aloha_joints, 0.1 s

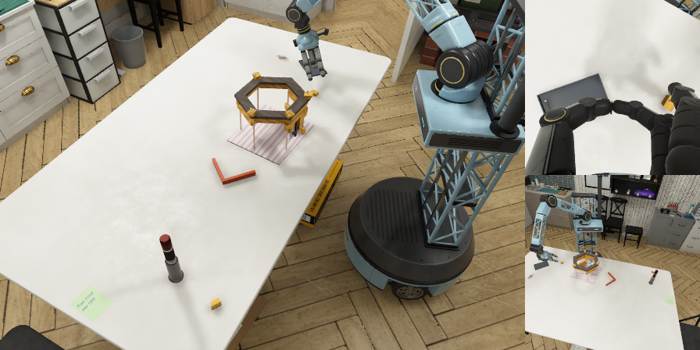R joints 48 54 17 88 -28 63 -110, 550 -438 70, -39 3 -92, -4 100 5, 0, tips 0 -13 158, 30 100 174, 0 9 160, -30 106 171. Torso joints 505. Base. Camera 581 1306 1154, 9 -67 -73, -99 -13 0
[0.840, 0.939, 0.296, 1.543, -0.497, 1.106, -1.916, 0.00, 0.000, -0.013, 0.158, 0.030, 0.100, 0.174, 0.000, 0.009, 0.160, -0.030, 0.106, 0.171, 0.505, 0.000, 0.000, 0.000]

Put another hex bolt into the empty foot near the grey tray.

[0.814, 0.977, 0.270, 1.465, -0.407, 1.234, -1.793, 0.00, 0.000, -0.011, 0.156, 0.030, 0.100, 0.174, 0.000, 0.005, 0.157, -0.030, 0.112, 0.168, 0.505, 0.000, 0.000, 0.000]
